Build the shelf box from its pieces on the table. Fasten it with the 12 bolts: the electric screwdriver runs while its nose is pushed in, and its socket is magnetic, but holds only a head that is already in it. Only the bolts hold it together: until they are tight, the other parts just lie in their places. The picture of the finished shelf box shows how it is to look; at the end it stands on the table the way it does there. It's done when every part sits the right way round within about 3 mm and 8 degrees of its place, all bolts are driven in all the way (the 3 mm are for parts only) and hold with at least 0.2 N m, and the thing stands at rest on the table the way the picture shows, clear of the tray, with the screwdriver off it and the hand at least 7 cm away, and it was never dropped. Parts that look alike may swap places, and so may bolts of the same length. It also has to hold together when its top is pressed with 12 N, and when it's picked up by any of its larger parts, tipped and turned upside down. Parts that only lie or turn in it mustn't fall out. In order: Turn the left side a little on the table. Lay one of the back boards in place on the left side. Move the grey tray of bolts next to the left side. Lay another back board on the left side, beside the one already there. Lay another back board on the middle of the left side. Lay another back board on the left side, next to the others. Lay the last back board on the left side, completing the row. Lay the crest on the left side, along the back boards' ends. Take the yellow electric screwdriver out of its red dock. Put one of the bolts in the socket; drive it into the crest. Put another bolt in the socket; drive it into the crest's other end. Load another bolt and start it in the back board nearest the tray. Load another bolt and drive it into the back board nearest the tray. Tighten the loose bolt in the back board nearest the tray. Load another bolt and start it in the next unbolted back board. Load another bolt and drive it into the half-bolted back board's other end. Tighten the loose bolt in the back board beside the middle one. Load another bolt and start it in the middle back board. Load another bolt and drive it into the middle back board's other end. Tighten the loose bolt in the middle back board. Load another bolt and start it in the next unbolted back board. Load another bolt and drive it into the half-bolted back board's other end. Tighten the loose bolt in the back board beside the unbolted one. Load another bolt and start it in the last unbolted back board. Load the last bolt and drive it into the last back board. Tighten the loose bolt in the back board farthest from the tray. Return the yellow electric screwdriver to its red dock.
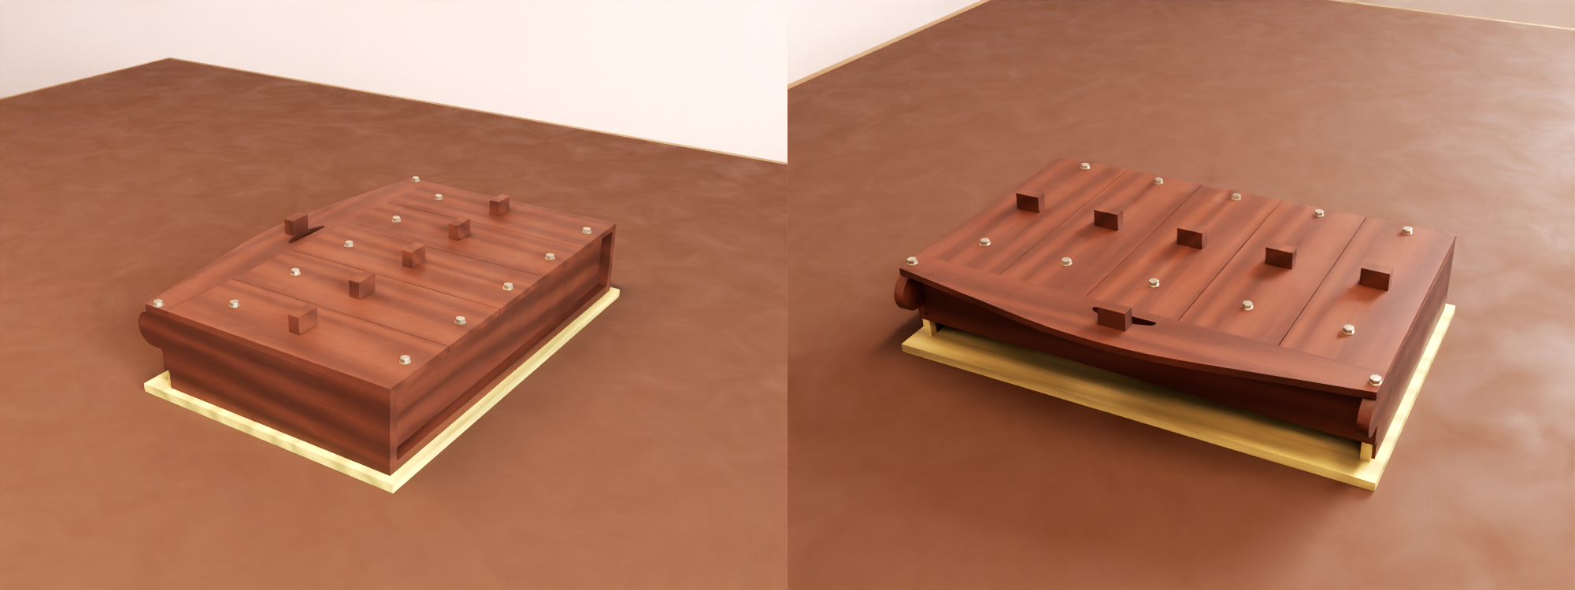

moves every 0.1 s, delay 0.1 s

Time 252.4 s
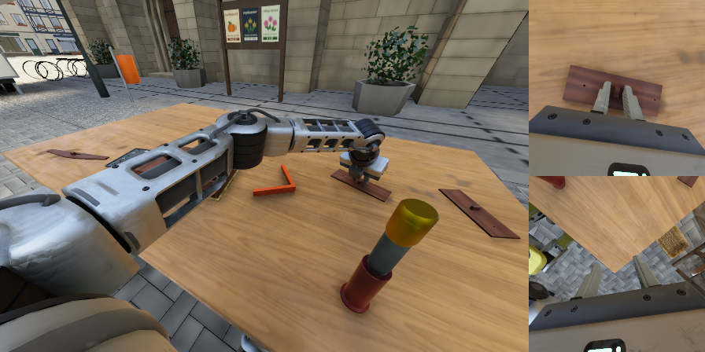C536 R598526254500600500586500551056e613502191 L577588365539585535567500426023e488533323 E530536

hold
hold
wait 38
L500495500
L498485500
L490477501500501500500
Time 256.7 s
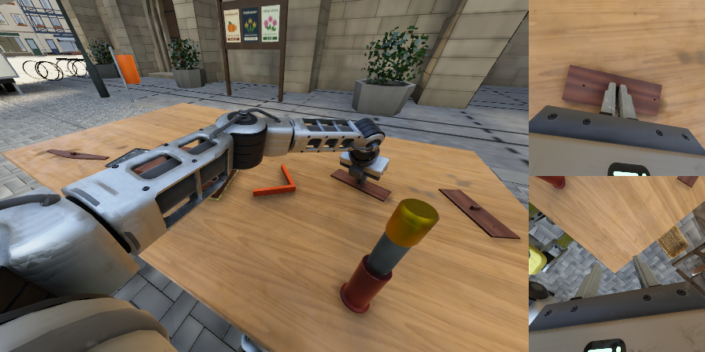C536 R598526254500600500586500551056e613502191 L577587365539585535567500426007e488533323 E530536

L477474502500505500500
L464474503500509500500
L457477504500511500500
L454482504499511500500e449489512
L452486505499511500500
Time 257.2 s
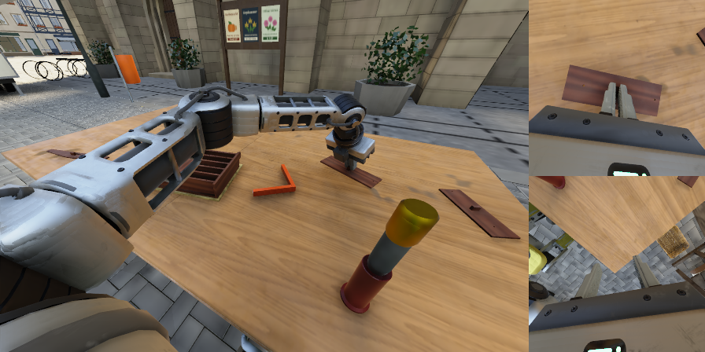C536 R598526254500600500586500551056e613502191 L563574366543585532559500419007e470526330 E530536

L450488506500511501500
L448489506500511501500
L448489504499511500500
L449489503499511500500
L450489503500511500500
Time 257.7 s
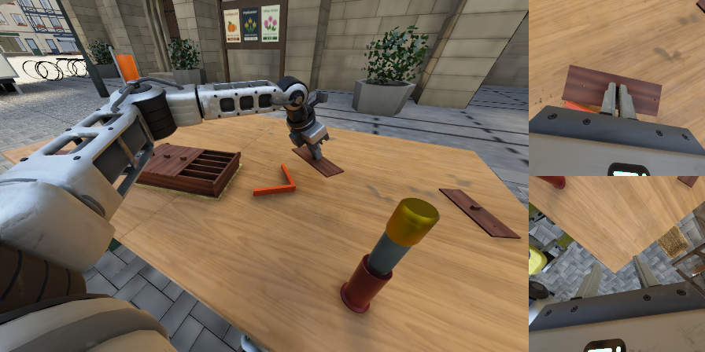C536 R598526254500600500586500551056e613502191 L536567369548585522541500409007e442524332 E530536

L449490502500510500500
L448492502499510501500
L449493503499511501500
L449495503500511500500
L448496503500510500500e469502484
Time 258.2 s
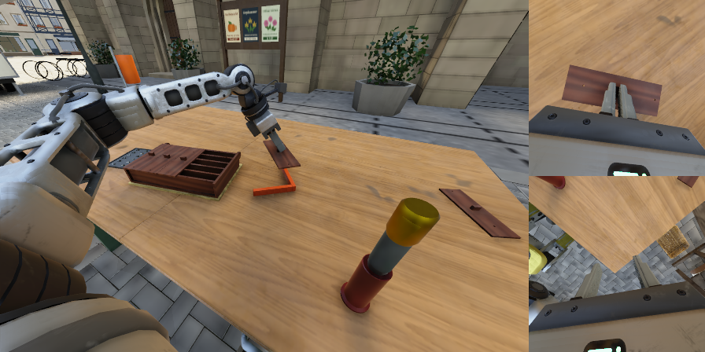C536 R598526254500600500586500551056e613502191 L509561370551585512523500403007e421527326 E530536

L448496502500510500500
L449496502500510500500
L449498503499510501500
L450499504499510501500
L450500505500510500500
